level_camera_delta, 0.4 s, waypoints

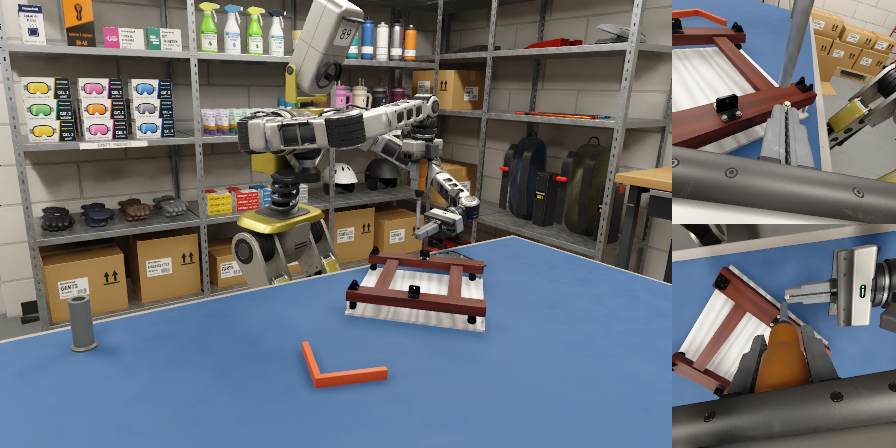R 235 257 1366, 0 100 0, 79 0 61, 35. L 245 407 1383, -80 26 -55, -57 0 82, 2. Base. Camera 507, 0 26 96, 100 -1 0

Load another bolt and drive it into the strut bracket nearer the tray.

R498497508500500500465 L496498499497493504498 B500500500
